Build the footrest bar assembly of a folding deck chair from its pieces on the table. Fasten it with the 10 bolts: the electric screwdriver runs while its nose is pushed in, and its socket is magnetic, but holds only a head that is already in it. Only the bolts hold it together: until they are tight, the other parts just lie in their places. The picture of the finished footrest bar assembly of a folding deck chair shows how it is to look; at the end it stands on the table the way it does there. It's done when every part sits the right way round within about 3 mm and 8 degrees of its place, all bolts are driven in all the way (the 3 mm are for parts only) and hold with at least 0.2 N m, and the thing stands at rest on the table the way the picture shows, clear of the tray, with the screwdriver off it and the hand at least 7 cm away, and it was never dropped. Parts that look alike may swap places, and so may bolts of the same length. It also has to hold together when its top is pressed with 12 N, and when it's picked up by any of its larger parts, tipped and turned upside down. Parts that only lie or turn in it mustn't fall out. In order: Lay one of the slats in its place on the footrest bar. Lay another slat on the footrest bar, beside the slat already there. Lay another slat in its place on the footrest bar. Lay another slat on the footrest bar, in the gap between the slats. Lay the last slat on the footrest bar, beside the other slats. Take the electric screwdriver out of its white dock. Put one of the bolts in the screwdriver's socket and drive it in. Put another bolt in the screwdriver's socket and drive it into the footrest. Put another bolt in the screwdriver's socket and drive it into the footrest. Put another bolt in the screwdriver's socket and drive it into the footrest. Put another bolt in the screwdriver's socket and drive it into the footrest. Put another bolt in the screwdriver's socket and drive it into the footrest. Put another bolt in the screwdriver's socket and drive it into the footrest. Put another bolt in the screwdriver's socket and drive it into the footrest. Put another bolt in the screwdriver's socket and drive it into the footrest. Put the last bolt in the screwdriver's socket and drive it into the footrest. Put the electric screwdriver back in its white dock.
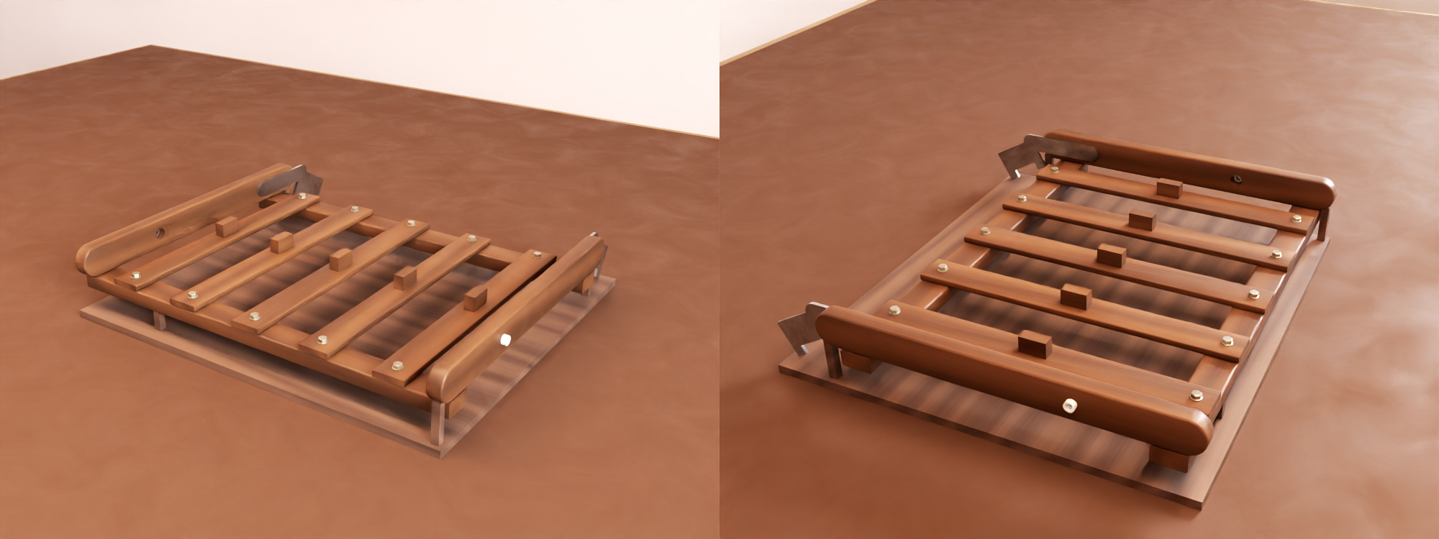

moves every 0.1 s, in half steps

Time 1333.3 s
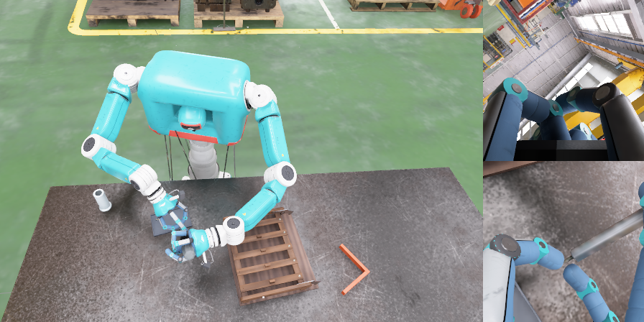C549 R458749388555574462426522436005t500491611i578500620m500510611r414500617e375726453 L455726352406500465534519408000t500499613i506500576m500490576r492500576e546730430

R488498521503502500500e480500507 L514476492494504495500t503500499i515498441m504488442r486496442
R485502528507506503500 L526468499487508492500t503500499i515498441m504488442r486496441
R487508534516512509500i499500501 L544458511475512488500t502500500i515498441m504488442r486496442
R494516536528520515500i498500501 L560456524464518486500t503500500i515498441m504488442r486496441
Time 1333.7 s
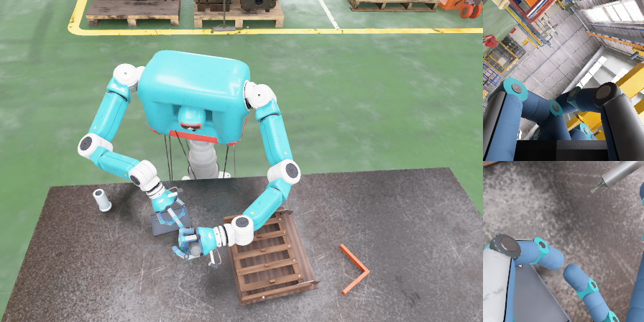C549 R455751394549580465421524444005t500491611i579500620m500510611r414500617e372726454 L462719353404501472528503404000t500500613i506500576m500490576r492500576e549726429

R504524534538530522500i507500497r495500496 L572458537454524486500t503500500i515498441m504488442r486496442
R509534533545538529500i510500494r492500494 L580470544448526488500t503499500i515498441m504488442r486496441
R510538532546542534500i511500493r492500494 L581488546443528491500t503499500i515498441m504488442r486496442
R511540529542544536500i511500492r494500495 L580506544442528494500t503499500i515498441m504488442r486496441
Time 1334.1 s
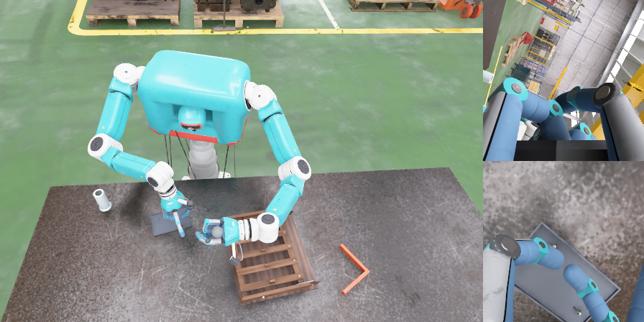C549 R456760401521596484404517477005t500491611i588500614m500510611r407500611e384722450 L479715362400501490508462408000t500500613i506500576m500490576r492500576e559726433

R510542525535540532500r496500497 L574520543446526499500t503499499i515498441m504488442r486496442
R509542520527532528500i506500496 L564528538451524503500t503499499i515498441m504488442r486496441
R506538515518522519500 L547534528461518503500t503500499i515498441m504488442r486496442
R501530509510514510500i501500499 L530532518473512504500t503500500i515498441m504488442r486496441
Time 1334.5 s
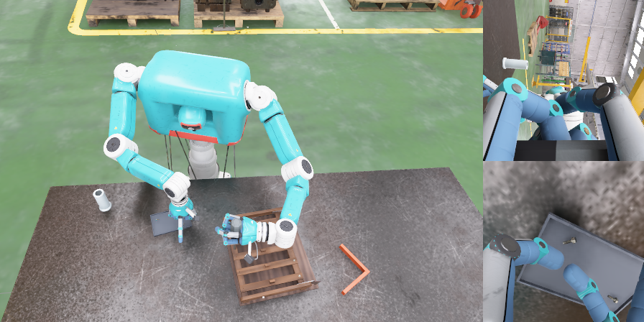C549 R457770405501600500400501500005t500491611i595500609m500510611r404500609e398720449 L491722369400499505497434425000t500499613i506500576m500490576r492500576e563730436

R497520507503506505500 L515528511487508502500t503500500i515498441m504488442r486496442
R498510504i502500498 L505520507494504499500t503500500i515498442m504488442r486496441
R500504503 L501512504t503499500i515498442m504488442r486496442
L501506502t503499500i515498442m504488442r486496441
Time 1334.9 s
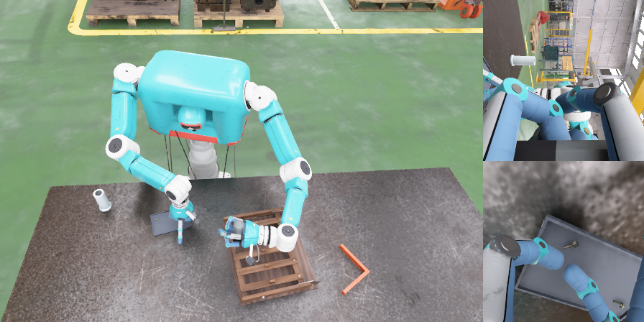C549 R456772406499600501400499501005t500491611i594500610m500510611r404500609e400722450 L492727370400499508495431428000t500499613i506500576m500490576r492500576e562732437

L501500502t503499500i515498442m504488442r486496442
L500496503499500498500t503499500i515498442m504488442r486496441
Lt503499500i515498442m504488442r486496442
Lt503500499i515498442m504488442r486496441
Lt503500499i515498442m504488442r486496442
Lt503500500i515498442m504488442r486496441
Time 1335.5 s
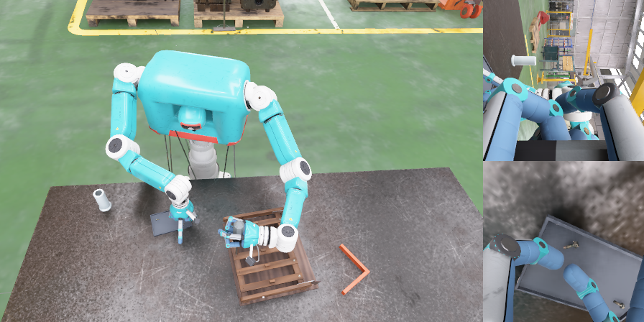C549 R456772405500600501400500501005t500491611i595500610m500510611r404500609e400722450 L492727370400499508495431428000t500499613i506500576m500490576r492500576e562732437

Lt503500500i515498442m504488442r486496442
Lt503500500i515498442m504488442r486496441
Lt503499500i515498442m504488442r486496442
Lt503499500i515498442m504488442r486496441
Lt503499500i515498442m504488442r486496442
Lt503499499i515498442m504488442r486496441
Lt503500499i515498442m504488442r486496442
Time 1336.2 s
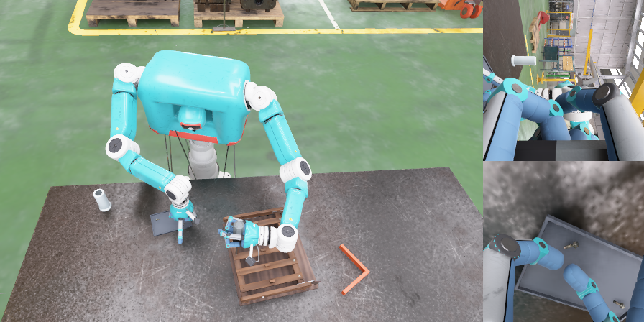C549 R456772405500600501400500501005t500491611i595500610m500510611r404500609e400722450 L492727370400499508495431428000t500500613i506500576m500490576r492500576e562732437

Lt503500500i515498442m504488442r486496441
Lt503500500i515498442m504488442r486496442
Lt503500500i515498442m504488442r486496441
Lt503499500i515498442m504488442r486496442
Lt503499500i515498442m504488442r486496441
Lt503499500i515498442m504488442r486496442
Lt503499499i515498442m504488442r486496441
Lt503500499i515498442m504488442r486496442
Lt503500499i515498442m504488442r486496441
Lt503500500i515498442m504488442r486496442
Lt503499500i515498442m504488442r486496441
Lt503499500i515498442m504488442r486496442
Lt503499500i515498442m504488442r486496441
Lt503499500i515498442m504488442r486496442
Lt503499500i515498442m504488442r486496441
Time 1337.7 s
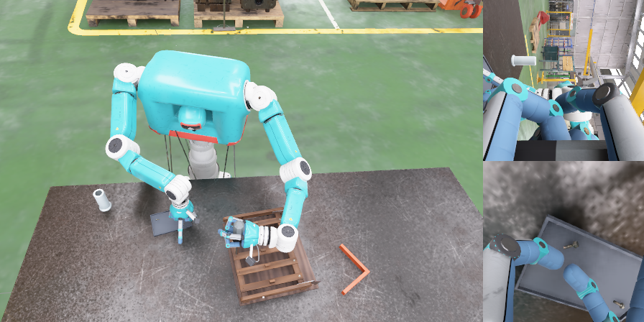C549 R456772405500600501400500501005t500491611i595500610m500510611r404500609e400722450 L492727370400499508495431428000t500499613i506500576m500490576r492500576e562732437

Lt503500500i515498442m504488442r486496442
Lt503500499i515498442m504488442r486496441
Lt503500499i515498442m504488442r486496442
Lt503500500i515498442m504488442r486496441
Lt503500500i515498442m504488442r486496442
Lt503499500i515498442m504488442r486496441
Lt503499500i515498442m504488442r486496442
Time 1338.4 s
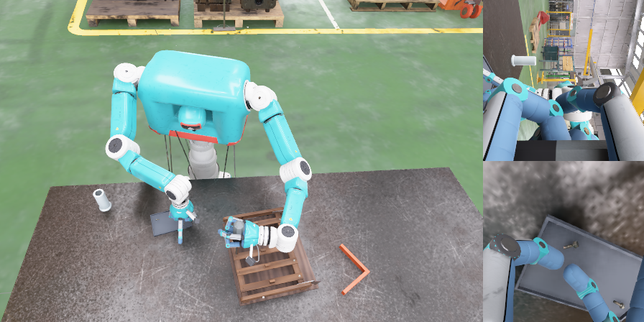C549 R456772405500600501400500501005t500491611i595500610m500510611r404500609e400722450 L492727370400499508495431428000t500500613i506500576m500490576r492500576e562732437

Lt503499500i515498442m504488442r486496441
Lt503499500i515498442m504488442r486496442
Lt503500499i515498442m504488442r486496441
Lt503500499i515498442m504488442r486496442
Lt503500500i515498442m504488442r486496441
Lt503499500i515498442m504488442r486496442
Lt503499500i515498442m504488442r486496441
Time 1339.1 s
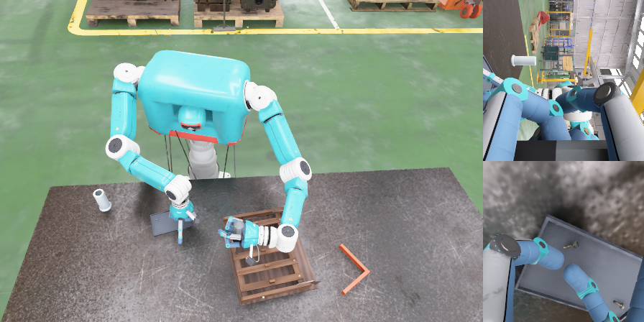C549 R456772405500600501400500501005t500491611i595500610m500510611r404500609e400722450 L492727370400499508495431428000t500499613i506500576m500490576r492500576e562732437

Lt503499500i515498442m504488442r486496442
Lt503499500i515498442m504488442r486496441
Lt503500500i515498442m504488442r486496442
Lt503500499i516498442m504488442r486496441
Lt503500499i516498442m504488442r486496442
Lt503500500i515498442m504488442r486496441
Lt503499500i515498442m504488442r486496442
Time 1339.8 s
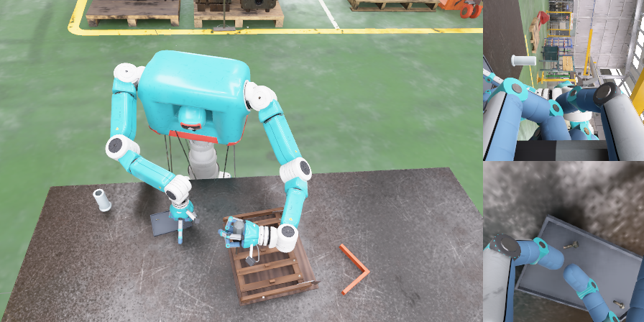C549 R456772405500600501400500501005t500491611i595500610m500510611r404500609e400722450 L492727370400499508495431428000t500500613i506500576m500490576r492500576e562732437

Lt503499500i515498442m504488442r486496441
Lt503499500i516498442m504488442r486496442
Lt503499500i516498442m504488442r486496441
Lt503500500i515498442m504488442r486496442
Lt503500499i515498442m504488442r486496441
Lt503500499i515498442m504488442r486496442
Lt503499500i516498442m504488442r486496441
Lt503499500i516498442m504488442r486496442
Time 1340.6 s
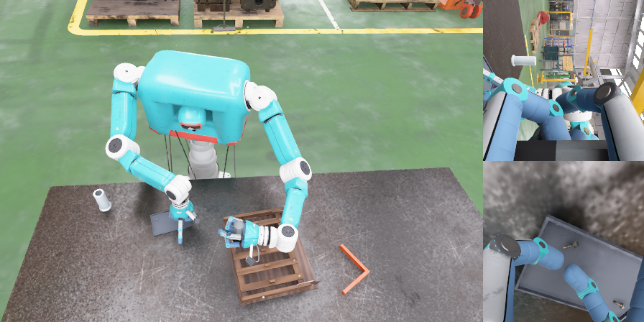C549 R456772405500600501400500501005t500491611i595500610m500510611r404500609e400722450 L492727370400499508495431428000t500500613i506500576m500490576r492500576e562732437

Lt503499500i515498442m504488442r486496441
Lt503499499i515498442m504488442r486496442
Lt503500500i516498442m504488442r486496441
L500498500t503500500i516498442m504488442r486496442
L502502499t503500500i516498442m504488442r486496441
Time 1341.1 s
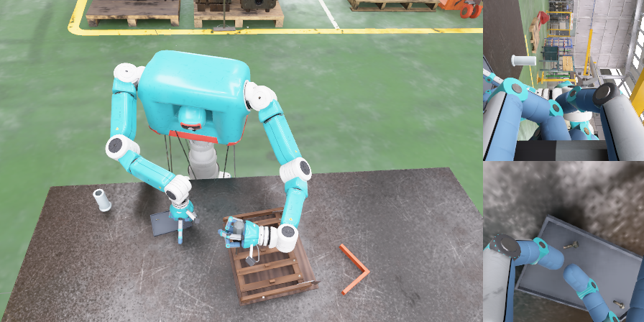C549 R456772405500600501400500501005t500491611i595500610m500510611r404500609e400722450 L492728370400499508495431428000t500500613i506500576m500490576r492500576e562732437

L499504498t503500500i515498442m504488442r486496442
L499504498t503500500i516498442m504488442r486496441
L500502500t503499500i516498442m504488442r486496442
L500500500t503499499i516498442m504488442r486496441
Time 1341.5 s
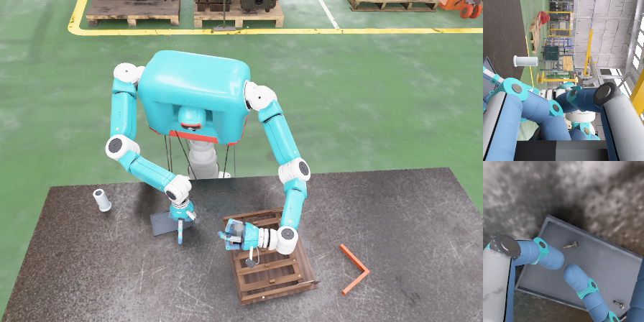C549 R456772405500600501400500501005t500491611i595500610m500510611r404500609e400722450 L492729370400499508495431428000t500500614i506500576m500490576r492500576e561732436

L500500500t503499499i516498442m504488442r486496442
L501502502t503499499i516498442m504488442r486496441
L500496503t503500500i516498442m504488442r486496442
Lt503500500i516498442m504488442r486496441
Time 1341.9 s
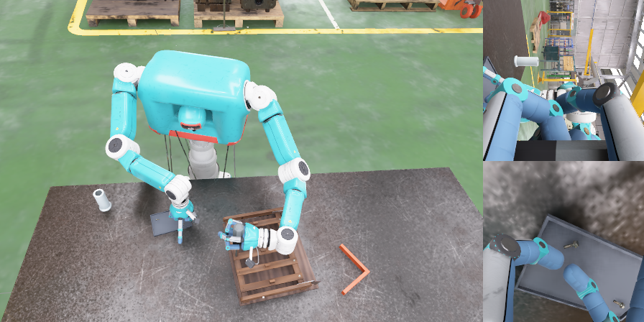C549 R456772406500600501400500501005t500491611i595500610m500510611r404500609e400722450 L492730369400499508495431428000t500499613i506500576m500490576r492500576e560732436

Lt503500500i516498442m504488442r486496442
Lt503500500i516498442m504488442r486496441
Lt503499500i516498442m504488442r486496442
Lt503499500i516498442m504488442r486496441
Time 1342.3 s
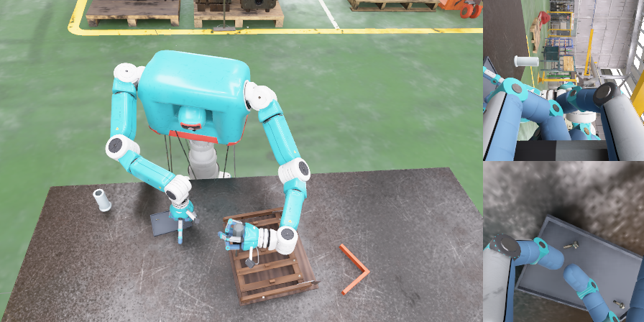C549 R456772405500600501400500501005t500491611i595500610m500510611r404500609e400722450 L492729369400499508495431428000t500500613i506500576m500490576r492500576e560732436

Lt503499500i516498442m504488442r486496442
Lt503499499i516498442m504488442r486496441
Lt503499499i516498442m504488442r486496442
Lt503500500i516498442m504488442r486496441
Lt503500500i516498442m504488442r486496442
Lt503500500i516498442m504488442r486496441
Lt503500500i516498442m504488442r486496442
Lt503500500i516498442m504488442r486496441
Lt503500500i516498442m504488442r486496442
Lt503499500i516498442m504488442r486496441
Lt503499500i516498442m504488442r486496442
Lt503499499i516498442m504488442r486496441
Lt503499499i516498442m504488442r486496442
Lt503500499i516498442m504488442r486496441
Lt503500500i516498442m504488442r486496442
Lt503500500i516498442m504488442r486496441
Lt503500500i516498442m504488442r486496442
Lt503499500i516498442m504488442r486496441
Lt503499500i516498442m504488442r486496442
Lt503499500i516498442m504488442r486496441
Lt503499500i516498442m504488442r486496442
Lt503499499i516498442m504488442r486496441
Lt503500499i516498442m504488442r486496442
Lt503500500i516498442m504488442r486496441
Lt503500500i516498442m504488442r486496442
L501496502t503500500i516498442m504488442r486496441
L502496503t503499500i516498442m504488442r486496442
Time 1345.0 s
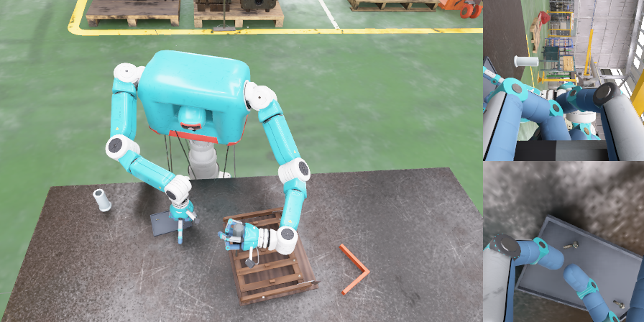C549 R456772405500600501400500501005t500491611i595500610m500510611r404500609e400722450 L492729369400499508495431428000t500500613i506500576m500490576r492500576e560732436

Lt503499500i516498442m504488442r486496441
L500496503t503499500i516498442m504488442r486496442
L497496502t503499499i516498442m504488442r486496441
L496496501t503499499i516498442m504488442r486496442
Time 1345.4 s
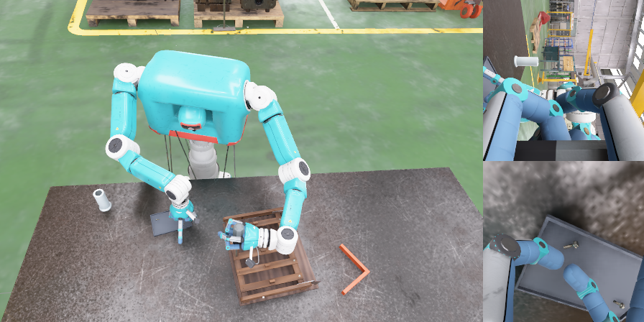C549 R456772405500600501400500501005t500491611i595500610m500510611r404500609e400722450 L492729370400499508495431428000t500499614i506500576m500490576r492500576e561732436

Lt503500499i516498442m504488442r486496441
L500494503t503500500i516498442m504488442r486496442
L502494506t503500500i516498442m504488442r486496441
L503494505t503500500i516498442m504488442r486496442
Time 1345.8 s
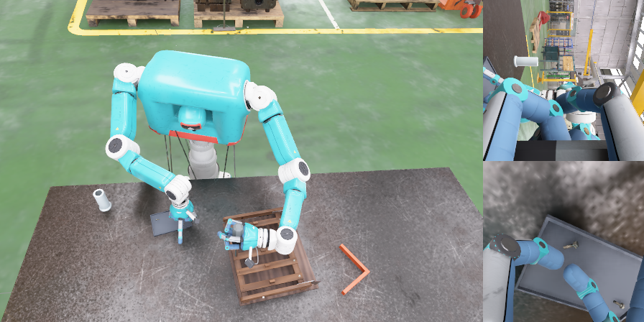C549 R456772405500600501400500501005t500491611i595500610m500510611r404500609e400722450 L492730370400499508495431428000t500500613i506500576m500490576r492500576e561732437

L504496502t503499500i516498442m504488442r486496441
Lt503499500i516498442m504488442r486496442
L503498500t503499500i516498442m504488442r486496441
L500498500t503499500i516498442m504488442r486496442
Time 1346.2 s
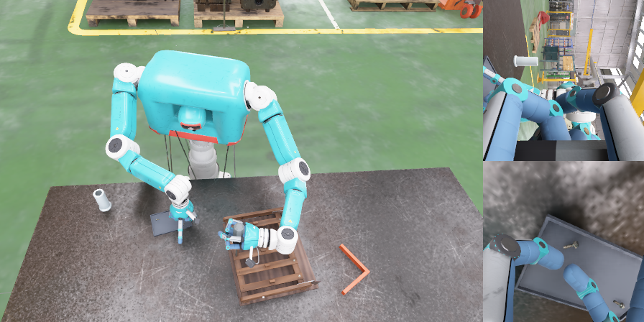C549 R456772406500600501400500501005t500491611i595500610m500510611r404500609e400722450 L493729370400499508495431428000t500499613i506500576m500490576r492500576e561732437

Lt503500499i516498442m504488442r486496441
L497498500t503500499i516498442m504488442r486496442
L497496500t503500500i516498442m504488442r486496441
L497496502t503499500i516498442m504488442r486496442
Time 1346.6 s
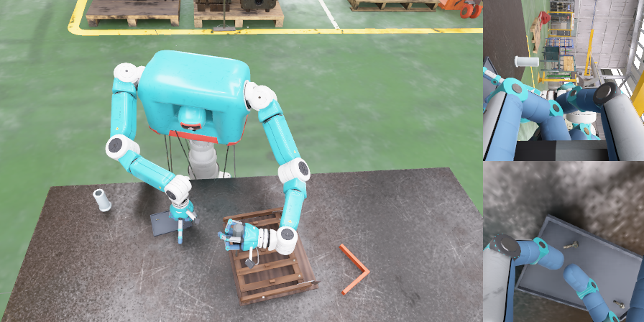C549 R456772405500600501400500501005t500491611i595500610m500510611r404500609e400722450 L492730369400499508495431428000t500500613i506500576m500490576r492500576e560732436

Lt503499500i516498442m504488442r486496441
L501496504t503499500i516498442m504488442r486496442
L502496503t503499500i516498442m504488442r486496441
Lt503500500i516498442m504488442r486496442
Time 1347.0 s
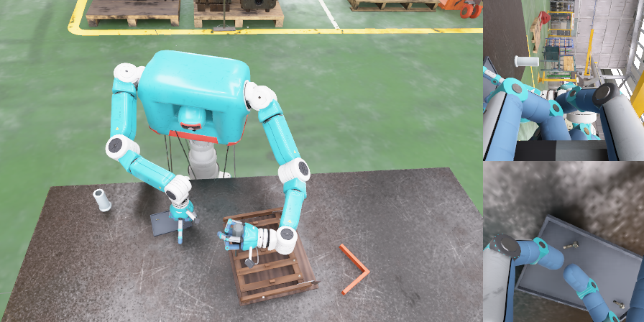C549 R456772405500600501400500501005t500491611i595500610m500510611r404500609e400722450 L492730370400499508495431428000t500499614i506500576m500490576r492500576e560732436

L501492502t503500499i516498442m504488442r486496441
Lt503500499i516498442m504488442r486496442
Lt503499500i516498442m504488442r486496441
Lt503499500i516498442m504488442r486496442
Lt503499500i516498442m504488442r486496441
Lt503499499i516498442m504488442r486496442
Lt503500499i516498442m504488442r486496441
Lt503500500i516498442m504488442r486496442
Lt503500500i516498442m504488442r486496441
Lt503499500i516498442m504488442r486496442
Lt503499500i516498442m504488442r486496441
Lt503499500i516498442m504488442r486496442
Lt503499500i516498442m504488442r486496441
Lt503499499i516498442m504488442r486496442
Lt503500499i516498442m504488442r486496441
Lt503500499i516498442m504488442r486496442
Lt503500500i516498442m504488442r486496441
Lt503500500i516498442m504488442r486496442
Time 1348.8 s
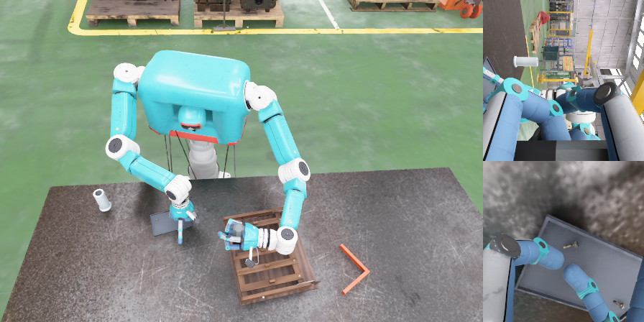C549 R456772405500600501400500501005t500491611i595500610m500510611r404500609e400722450 L492729369400499508495431428000t500499613i506500576m500490576r492500576e560732436

Lt503499500i516498442m504488442r486496441
Lt503499500i516498442m504488442r486496442
Lt503499500i516498442m504488442r486496441
Lt503499500i516498442m504488442r486496442
Lt503499499i516498442m504488442r486496441
Lt503499499i516498442m504488442r486496442
Lt503500500i516498442m504488442r486496441
Lt503500500i516498442m504488442r486496442
Lt503500500i516498442m504488442r486496441
Lt503500500i516498442m504488442r486496442
Lt503500500i516498442m504488442r486496441
Lt503500500i516498442m504488442r486496442
Lt503499500i516498442m504488442r486496441
Lt503499500i516498442m504488442r486496442
Lt503499499i516498442m504488442r486496441
Lt503499499i516498442m504488442r486496442
Lt503500499i516498442m504488442r486496441
Lt503500500i516498442m504488442r486496442
Lt503500500i516498442m504488442r486496441
Lt503499500i516498442m504488442r486496442
Lt503499500i516498442m504488442r486496441
Lt503499500i516498442m504488442r486496442
Lt503499500i516498442m504488442r486496441
Lt503500500i516498442m504488442r486496442
Lt503500499i516498442m504488442r486496441
Lt503500499i516498442m504488442r486496442
Lt503499500i516498442m504488442r486496441
Lt503499500i516498442m504488442r486496442
Lt503499500i516498442m504488442r486496441
Lt503499500i516498442m504488442r486496442
Lt503500500i516498442m504488442r486496441
Lt503500500i516498442m504488442r486496442
Lt503500499i516498442m504488442r486496441
Lt503499499i516498442m504488442r486496442
Lt503499500i516498442m504488442r486496441
Lt503499500i516498442m504488442r486496442
Lt503500500i516498442m504488442r486496441
Lt503500499i516498442m504488442r486496442
Lt503500500i516498442m504488442r486496441
Lt503499500i516498442m504488442r486496442
Lt503499500i516498442m504488442r486496441
L501496502t503499499i516498442m504488442r486496442
L502496503t503499499i516498442m504488442r486496441
L502496503t503500500i516498442m504488442r486496442
L501498502t503500500i516498442m504488442r486496441
L498498501t503500500i516498442m504488442r486496442
